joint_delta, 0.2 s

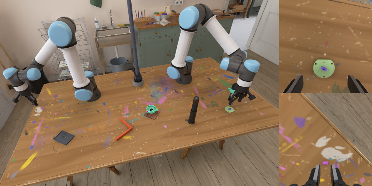R joints -95 1 129 126 94 -50, 143 -828 95, -5 6 -100, -72 -70 0, 19. L joints -34 9 119 129 89 -23, 533 567 102, 1 -1 -100, 18 -98 1, 76. Camera 1172 -193 853, -77 13 -63, 21 98 -6

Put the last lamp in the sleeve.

R500498502501501485500
